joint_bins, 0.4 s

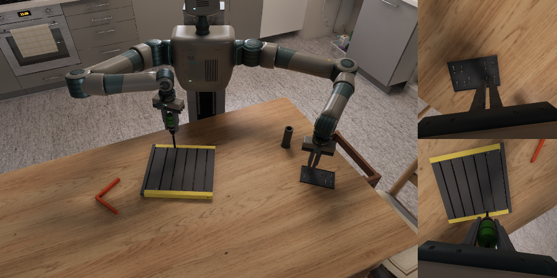R joints 100 36 -87 133 -78 91 -63, 421 -128 166, -1 0 -100, -34 -94 0, 37. L joints 87 74 -96 104 -93 82 15, 525 505 28, 0 0 -100, -26 -97 0, 9. Torso joints 592. Base. Camera 1431 92 1114, -70 -4 -71, -4 100 -2

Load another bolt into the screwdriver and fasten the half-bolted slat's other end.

125 128 134 128 129 132 128 53 129 128 128 128 129 129 128 19 125 128 128 128
